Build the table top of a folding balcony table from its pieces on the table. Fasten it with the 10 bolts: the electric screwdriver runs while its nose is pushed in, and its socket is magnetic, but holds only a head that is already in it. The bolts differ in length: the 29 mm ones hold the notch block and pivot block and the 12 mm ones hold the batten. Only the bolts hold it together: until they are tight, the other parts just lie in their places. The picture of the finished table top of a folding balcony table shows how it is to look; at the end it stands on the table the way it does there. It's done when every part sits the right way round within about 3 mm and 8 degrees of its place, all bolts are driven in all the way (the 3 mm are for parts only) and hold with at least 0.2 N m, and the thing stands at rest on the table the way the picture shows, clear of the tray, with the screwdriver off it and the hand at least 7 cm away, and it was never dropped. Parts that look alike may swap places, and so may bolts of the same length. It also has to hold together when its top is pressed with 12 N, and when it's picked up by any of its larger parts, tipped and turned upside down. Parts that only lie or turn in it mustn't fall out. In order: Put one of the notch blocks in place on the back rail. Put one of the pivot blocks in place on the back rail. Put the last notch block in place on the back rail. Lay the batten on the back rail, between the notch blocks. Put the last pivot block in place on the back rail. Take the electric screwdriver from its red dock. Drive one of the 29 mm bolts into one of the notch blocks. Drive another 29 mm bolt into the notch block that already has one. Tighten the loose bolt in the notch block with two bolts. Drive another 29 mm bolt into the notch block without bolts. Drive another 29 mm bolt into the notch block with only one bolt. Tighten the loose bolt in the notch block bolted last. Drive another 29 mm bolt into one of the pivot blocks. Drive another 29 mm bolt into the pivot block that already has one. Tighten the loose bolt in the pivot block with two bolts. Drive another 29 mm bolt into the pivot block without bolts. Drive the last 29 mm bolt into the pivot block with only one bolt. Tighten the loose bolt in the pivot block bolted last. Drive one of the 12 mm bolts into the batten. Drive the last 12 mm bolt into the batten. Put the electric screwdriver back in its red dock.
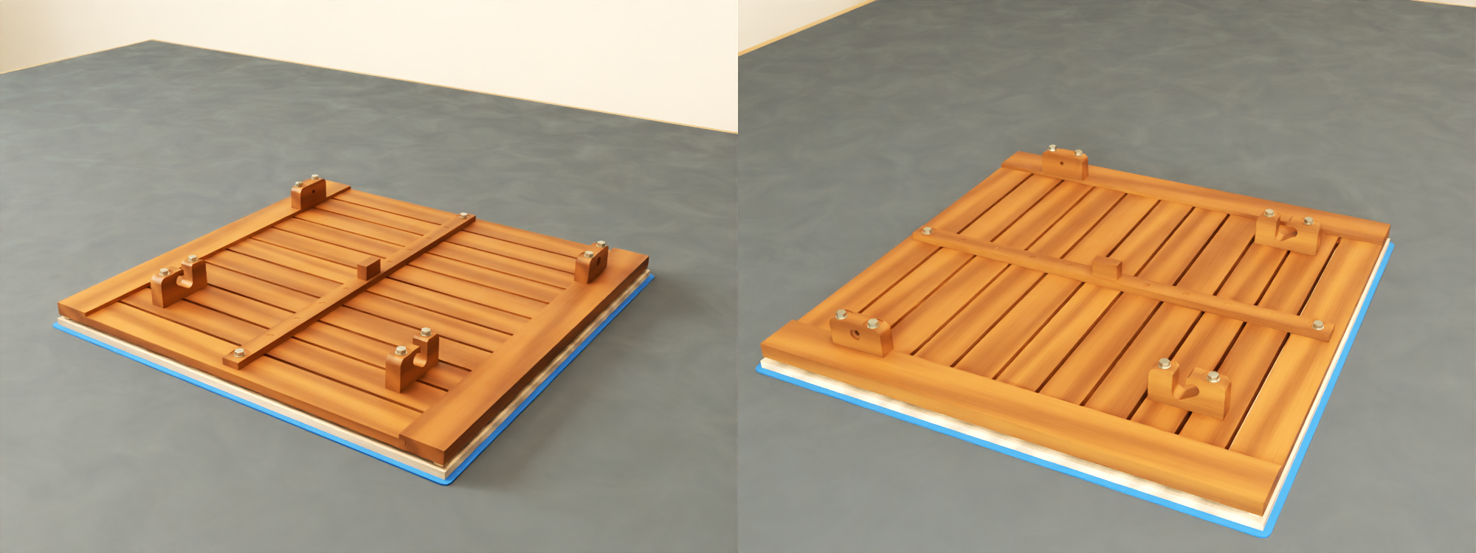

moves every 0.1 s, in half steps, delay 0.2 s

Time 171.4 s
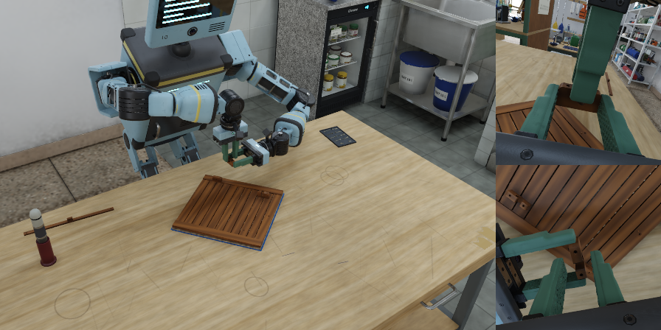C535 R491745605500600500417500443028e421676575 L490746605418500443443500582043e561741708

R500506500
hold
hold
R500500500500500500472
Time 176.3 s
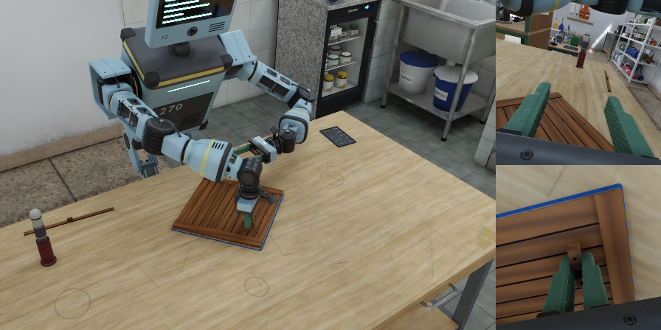C535 R508778558501600501470501405010e435707581 L497746609418500443443500582060e563740714

hold
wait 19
R500502500
R499506499
R499508499499498501500
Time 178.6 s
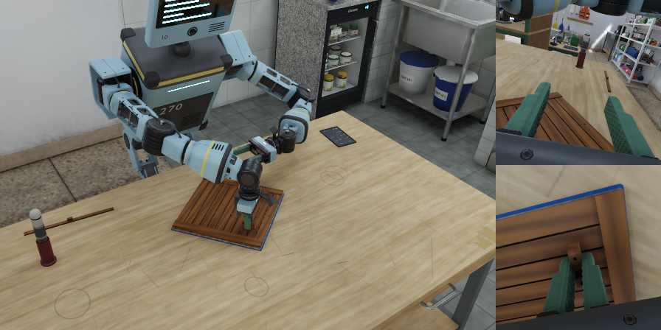C535 R508778558501600501470501405010e436707581 L497746609418500443443500582060e563740714

R499508499
R500508500
R499508501
R499506501
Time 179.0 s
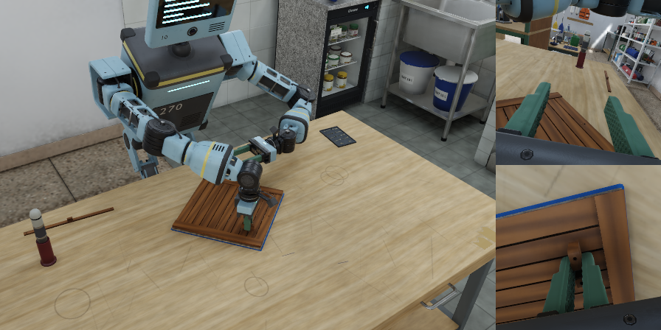C535 R508780557500600500470500404010e436708581 L497746609418500443443500582060e563740714

R500506500
R500506500
R500504500
R500504500
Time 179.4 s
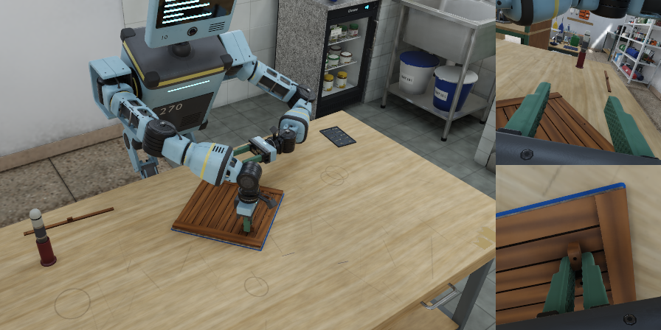C535 R508782558500600500470500404010e436709581 L497746609418500443443500582060e563740714

R500504500
R501504501
R500504500
R500500500
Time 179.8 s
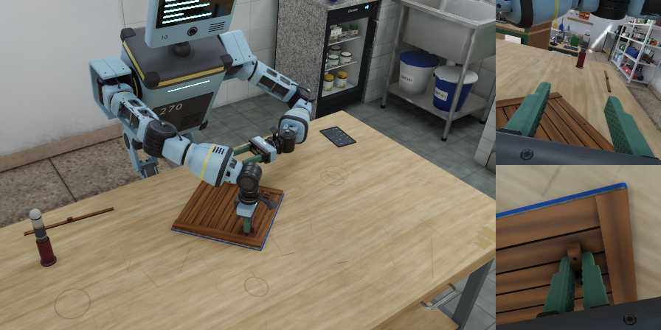C535 R508782558500600500470500404010e436709581 L497746609418500443443500582060e563740714

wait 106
R500500500500500500515
R500500500500500500512
hold
hold
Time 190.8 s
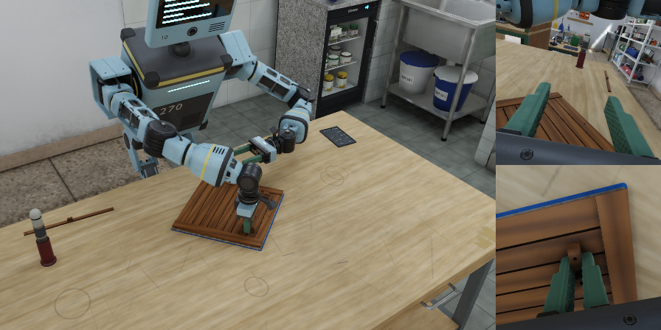C535 R508782558500600500470500404022e436709581 L497746609418500443443500582060e563740714

R501498501
R501492501
R499482501
R492466500
R480454496500502500518
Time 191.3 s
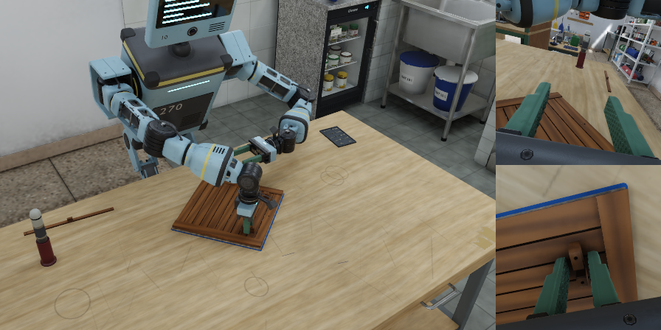C535 R508781558500600500470500404022e436708581 L497746609418500443443500582060e563740714

R459452491500504500500
R437454487501506501500
R417458486503510500500
R406464485501514499500
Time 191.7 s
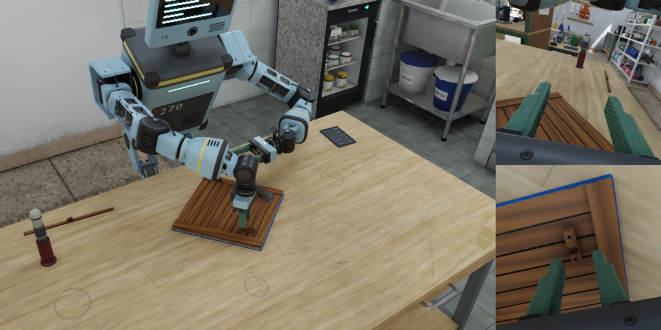C535 R501772557500600500469500405040e425701574 L497746609418500443443500582060e563740714

R399468480500516500500
R396472477501516501500
R396476477501516501500
R396476480501516501500e400476487
